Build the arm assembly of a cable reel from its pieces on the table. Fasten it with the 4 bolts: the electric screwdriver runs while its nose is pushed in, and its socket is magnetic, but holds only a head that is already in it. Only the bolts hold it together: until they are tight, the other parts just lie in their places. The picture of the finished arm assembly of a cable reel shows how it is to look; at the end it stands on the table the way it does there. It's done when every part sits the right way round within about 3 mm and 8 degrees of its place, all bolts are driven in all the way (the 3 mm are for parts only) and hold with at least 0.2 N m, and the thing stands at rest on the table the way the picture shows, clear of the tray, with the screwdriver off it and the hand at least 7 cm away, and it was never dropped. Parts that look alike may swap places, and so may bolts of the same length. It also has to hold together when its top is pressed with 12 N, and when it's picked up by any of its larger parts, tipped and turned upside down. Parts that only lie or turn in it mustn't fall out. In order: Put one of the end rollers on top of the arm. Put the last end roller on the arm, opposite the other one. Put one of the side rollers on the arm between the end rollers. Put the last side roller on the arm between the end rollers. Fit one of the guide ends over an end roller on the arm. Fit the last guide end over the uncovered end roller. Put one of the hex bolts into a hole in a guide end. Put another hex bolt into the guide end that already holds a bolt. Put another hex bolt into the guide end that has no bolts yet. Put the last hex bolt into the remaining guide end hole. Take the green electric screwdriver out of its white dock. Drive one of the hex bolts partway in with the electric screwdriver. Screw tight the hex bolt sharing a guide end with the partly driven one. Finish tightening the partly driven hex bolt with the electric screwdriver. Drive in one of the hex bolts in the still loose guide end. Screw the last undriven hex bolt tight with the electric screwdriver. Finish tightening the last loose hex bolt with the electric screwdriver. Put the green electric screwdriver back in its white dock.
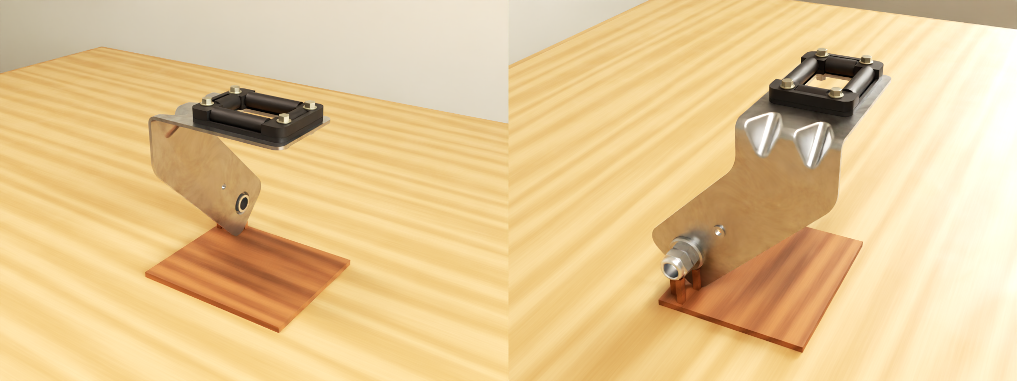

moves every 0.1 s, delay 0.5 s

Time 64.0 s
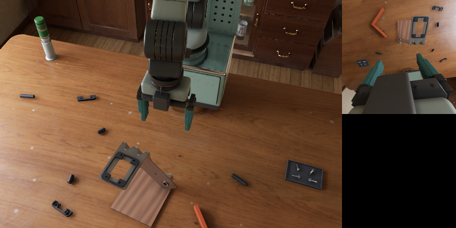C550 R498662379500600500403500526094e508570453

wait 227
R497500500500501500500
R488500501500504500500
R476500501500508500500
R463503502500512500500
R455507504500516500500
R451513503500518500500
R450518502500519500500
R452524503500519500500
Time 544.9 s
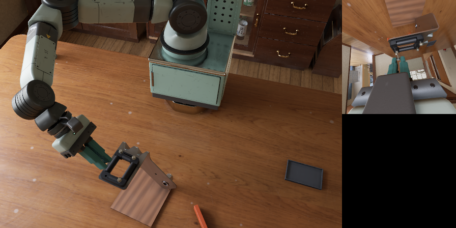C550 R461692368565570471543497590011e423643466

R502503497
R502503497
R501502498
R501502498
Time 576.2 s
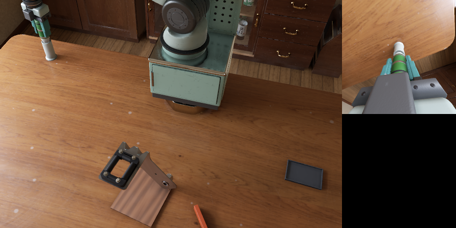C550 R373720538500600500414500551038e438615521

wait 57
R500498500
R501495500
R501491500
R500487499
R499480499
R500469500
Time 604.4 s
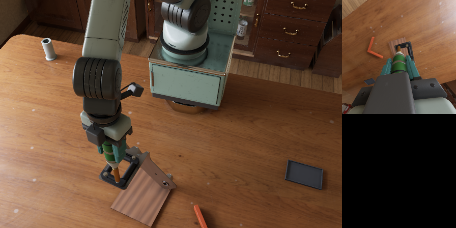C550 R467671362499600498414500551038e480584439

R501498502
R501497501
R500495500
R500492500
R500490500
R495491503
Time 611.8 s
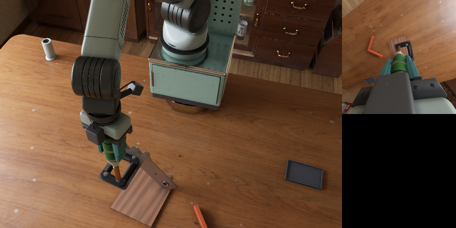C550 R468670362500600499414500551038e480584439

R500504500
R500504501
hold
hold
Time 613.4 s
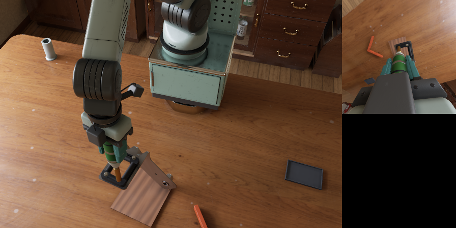C550 R468671363500600498414501551038e480584439

hold
R500501500
R500502500
R500503500
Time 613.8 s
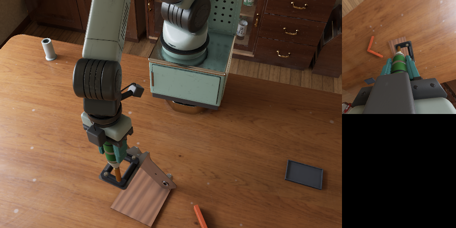C550 R468671363500600498414501551038e480584439

hold
R500503501
hold
R500503500
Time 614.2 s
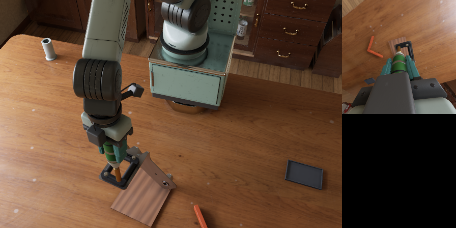C550 R468671363500600498414501551038e480584439

hold
R500503500
hold
R500504500
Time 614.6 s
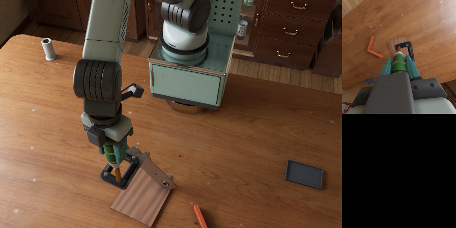C550 R468672363500600498414501551038e480584439

hold
hold
hold
hold
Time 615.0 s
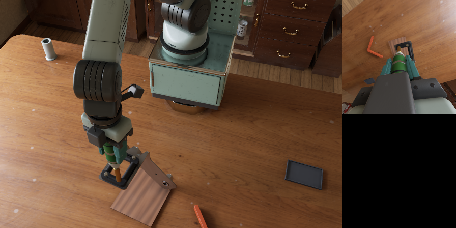C550 R468672362500600499414500551038e480584439

hold
hold
hold
hold
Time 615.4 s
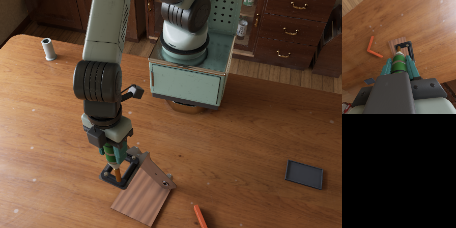C550 R468672362500600499414500551038e480584438

hold
hold
hold
hold
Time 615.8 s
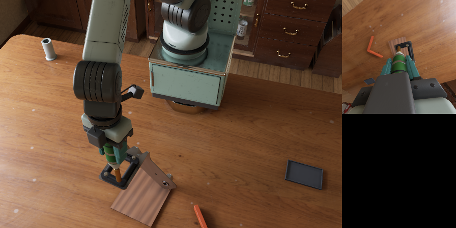C550 R468672362500600499414500551038e480584438

hold
hold
hold
hold
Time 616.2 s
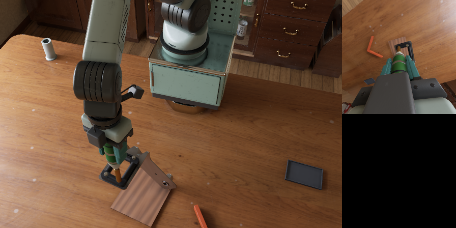C550 R468672362500600499414500551038e480584438

hold
hold
hold
hold
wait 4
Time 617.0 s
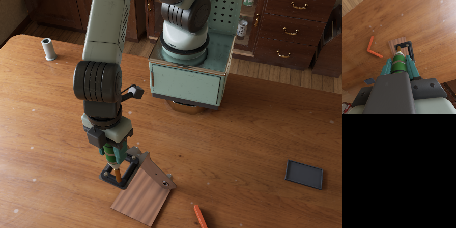C550 R468672362500600499414500551038e480584438

hold
hold
hold
hold
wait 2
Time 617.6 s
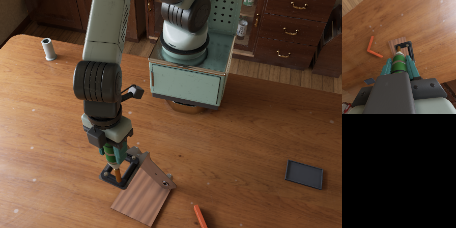C550 R468672362500600499414500551038e480584438

hold
hold
hold
hold
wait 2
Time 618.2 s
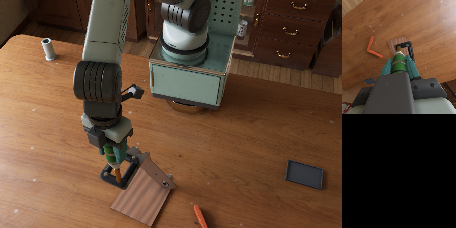C550 R468672362500600499414500551038e480584438

hold
hold
hold
hold
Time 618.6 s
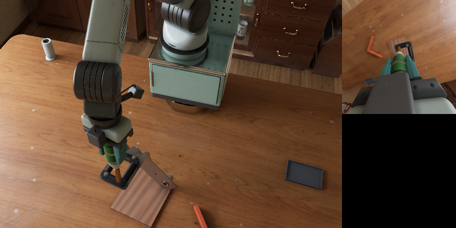C550 R468672362500600499414500551038e480584438

hold
hold
hold
hold
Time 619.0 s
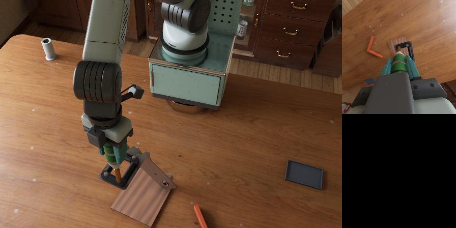C550 R468672362500600499414500551038e480584438

R500500500
R501498500
R501496500
R500493500
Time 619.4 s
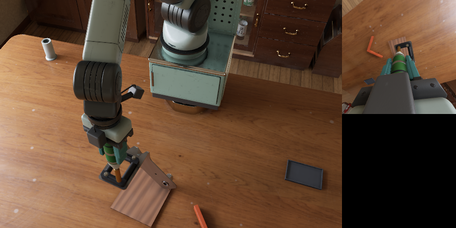C550 R468672362500600499414500551038e480584438

R497489501
R493488502
R486492504
R480497507
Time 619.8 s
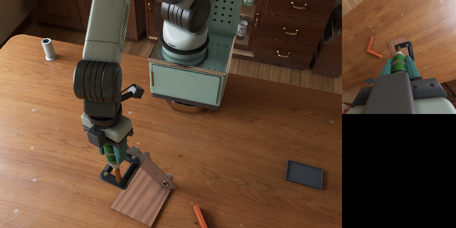C550 R468672362500600499414500551038e480584439

R481500507e490501506
R488500504
R492502503
R495503502
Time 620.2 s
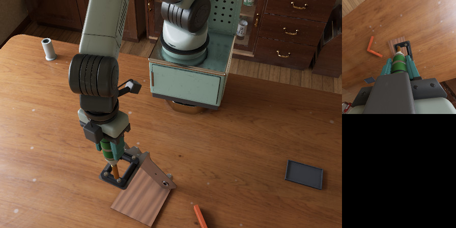C550 R466669363500600499414500551038e480584440

R498503501
R500502500
R500502500
R500502501
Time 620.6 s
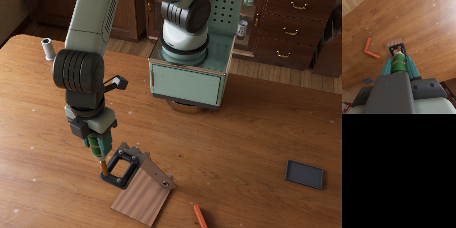C550 R459669365500600499414500551038e477584441

R500503501
R500504501
R500504501
R500504501500500500500
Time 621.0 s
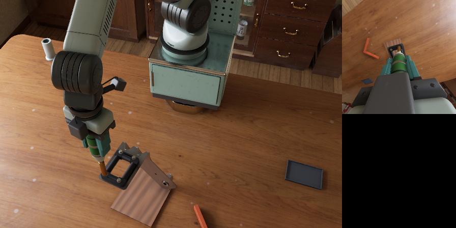C550 R458670366500600499414500551038e476584441

R501504501
R501503501
hold
R502503501
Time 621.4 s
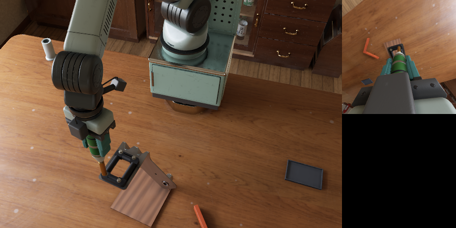C550 R458671366499600499414500551038e476584442

hold
R501503501
R500502500
hold
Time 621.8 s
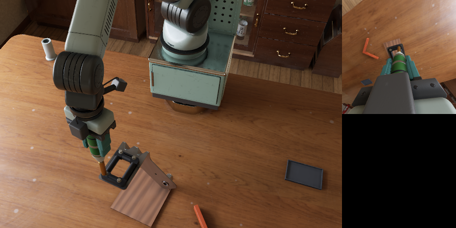C550 R458671366499600499414499551038e476584442

hold
R500502502
hold
hold
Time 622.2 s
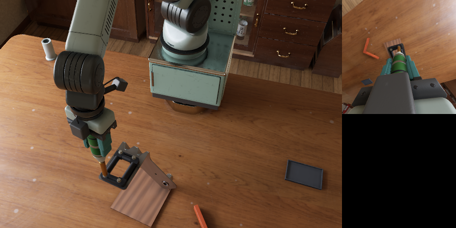C550 R459671366499600498414501551038e477584442

hold
hold
hold
R501500501
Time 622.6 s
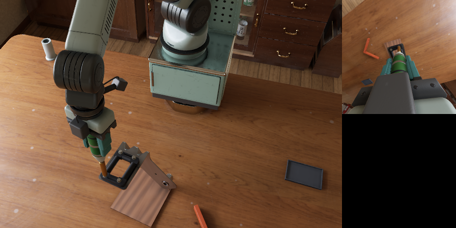C550 R459671366500600497414501551038e477583442

R501499501
R501499501
R500498501
hold
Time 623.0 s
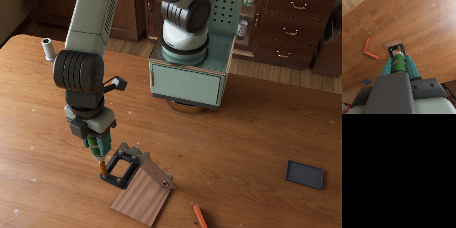C550 R459671366500600497414501551038e477583442

R500498499
R500499498
R500499498
R499501499
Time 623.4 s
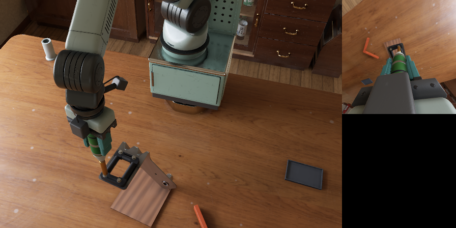C550 R459670367499600499414500551038e477584442

hold
R500502501
R501503501
R501504501
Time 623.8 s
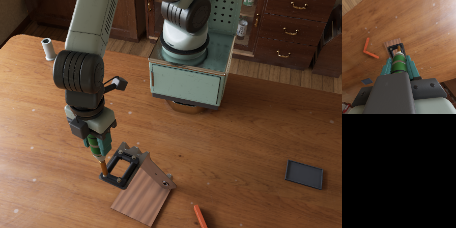C550 R459670366500600499414500551038e477584442

hold
R501503502
hold
R500502502
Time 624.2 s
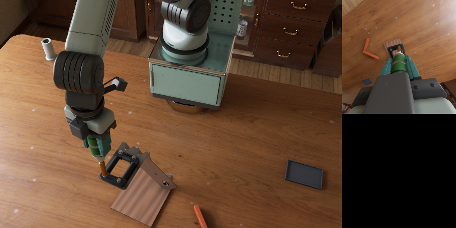C550 R459671366499600498414500551038e477584442

hold
hold
hold
R501502502
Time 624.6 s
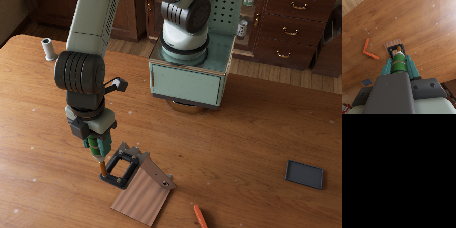C550 R459671366499600498414500551038e477584442

hold
hold
hold
hold
hold
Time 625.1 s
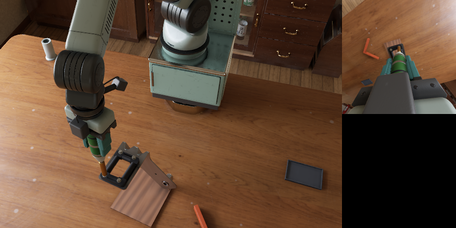C550 R459671366499600498414500551038e477583442

hold
R501501501
R501500501
R501499501
R500499501
hold
R500499500
hold
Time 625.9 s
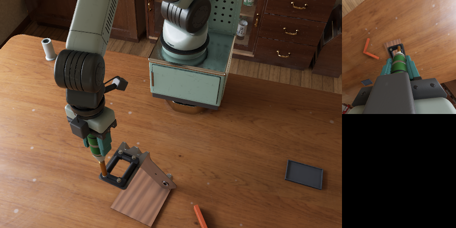C550 R459670367499600498414500551038e477583442

R500498498
R499499498
R499501499
R500502500
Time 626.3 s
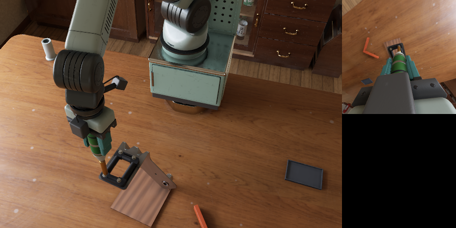C550 R459670367500600499414500551038e477584442

R500503500
hold
R500504501
hold
R500503502
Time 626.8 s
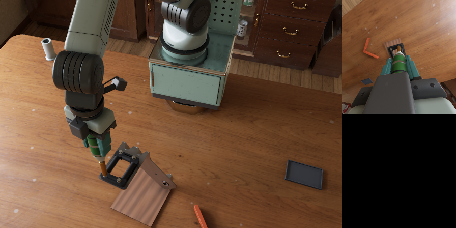C550 R459670366500600498414500551038e477584442

R501503502
R501503503
hold
hold
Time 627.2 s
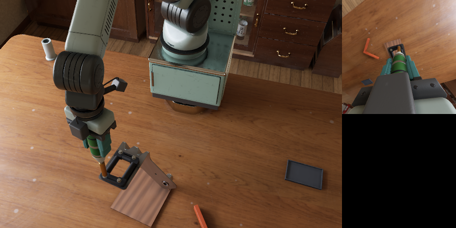C550 R459671366499600498414500551038e477584442

hold
R500502502
hold
R500502501
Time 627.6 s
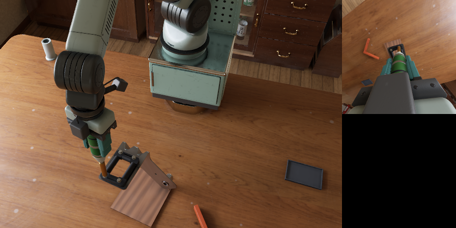C550 R459671366499600497414500551038e477583442

hold
hold
hold
hold
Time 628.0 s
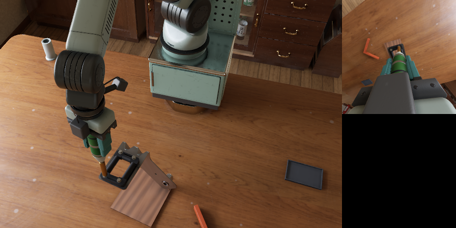C550 R459671366499600497414501551038e477583442

hold
hold
hold
hold
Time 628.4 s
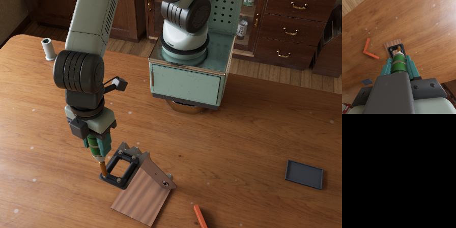C550 R459671366499600498414501551038e477584442

R501502502
R501500502
R500497502
R500496501
R500494500
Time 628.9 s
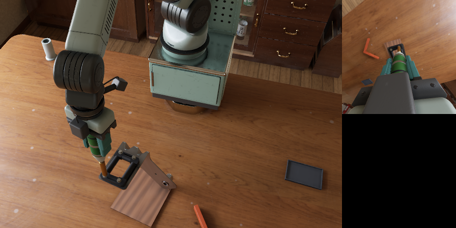C550 R459671366499600498414501551038e477584442

R500491500
R503490499
R510492497
R514495496
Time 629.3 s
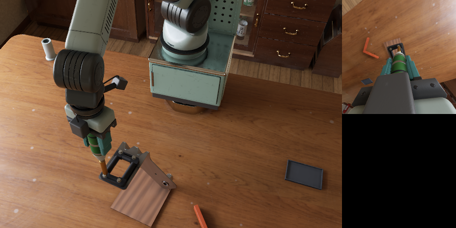C550 R459670367500600499414500551038e477583442

R511500497
R506503499
R502502500
hold
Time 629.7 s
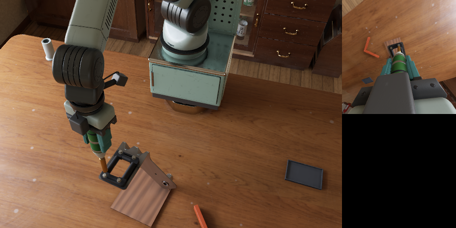C550 R460667367500600499414500551038e478583443

hold
hold
hold
hold
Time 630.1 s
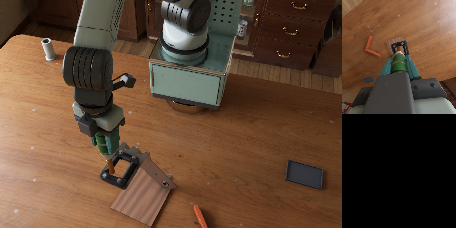C550 R464668366499600499414500551038e479582442

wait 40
R498499500
R492500500
R487501501
R489502501
R493502500
R496502500
R498502500
R499502500
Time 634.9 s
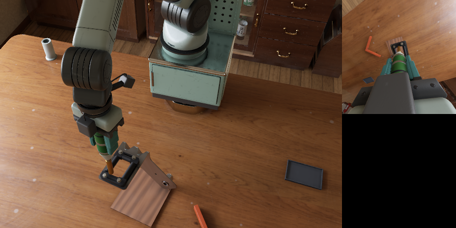C550 R462668366500600499414500551038e479583442

R500502500
R500501500
R500501500
R500502500
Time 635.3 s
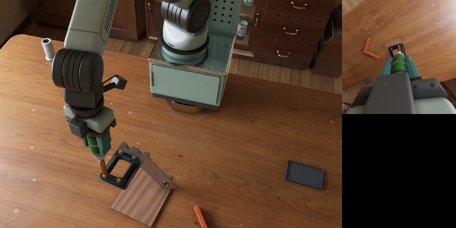C550 R459669366500600499414500551038e477584442

R501502501
R501503501
R501503501
R501503502
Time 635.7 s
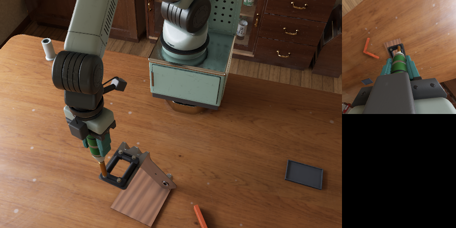C550 R459670366500600499414500551038e477584441

hold
R501502502
R501502502
hold
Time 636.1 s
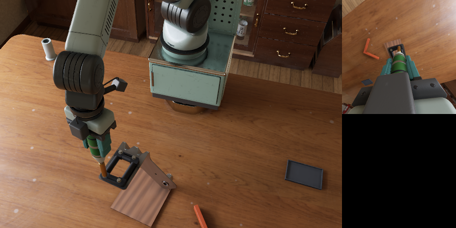C550 R459671366499600498414500551038e477584442

R501502502
hold
R500502502
hold
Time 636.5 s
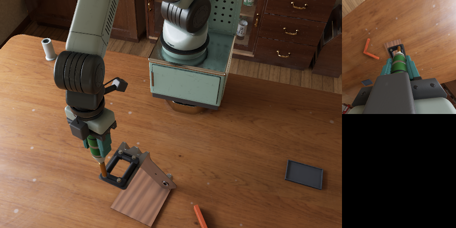C550 R459671366499600497414500551038e477583442

hold
hold
R501502501
hold
